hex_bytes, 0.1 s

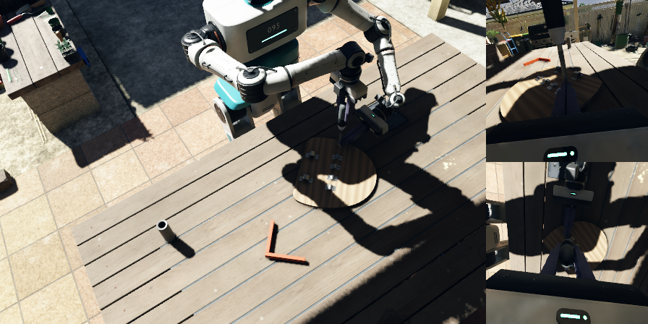R 222 1065 923, 0 100 0, 51 0 -86, 31. L 229 1238 927, -83 25 -50, -51 0 86, 1. Base. Camera 1287, -10 81 57, 99 12 0

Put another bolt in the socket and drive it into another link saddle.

800800800800800800D46800800800800800800DF7800800800
